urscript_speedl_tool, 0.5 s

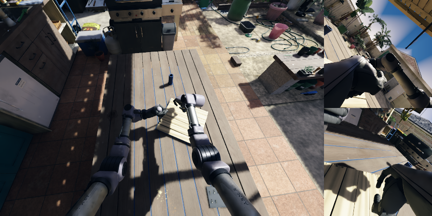R 127 759 448, -1 100 0, -60 0 80, 6, tips 16 32 109, 22 61 110, 5 43 74, -11 40 66, -27 37 59. L 35 617 305, 83 -11 -55, -54 8 -84, 0, tips 36 -61 104, 21 -36 71, 5 -35 70, -10 -31 64, -26 -32 58. Base. Head 0 60. Camera 1578, 0 87 50, 100 0 0

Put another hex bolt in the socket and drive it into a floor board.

speedl(in_tool([0.000, 0.000, 0.000, 0.00, 0.00, 0.00]), a=5) # right
rq_move(240) # right
set_thumb([0.000, 0.000, 0.000]) # right
set_index([0.000, 0.000, 0.000]) # right
set_middle([0.000, 0.000, 0.000]) # right
set_ring([0.000, 0.000, 0.000]) # right
set_little([0.000, 0.000, 0.000]) # right
speedl(in_tool([0.001, -0.001, -0.006, 0.00, 0.00, 0.00]), a=5) # left
rq_move(255) # left
set_thumb([0.000, 0.000, 0.000]) # left
set_index([0.000, 0.000, 0.000]) # left
set_middle([0.000, 0.000, 0.000]) # left
set_ring([0.000, 0.000, 0.000]) # left
set_little([0.000, 0.000, 0.000]) # left
set_base([0.000, 0.000, 0.000])
set_head([0.00, 0.00])
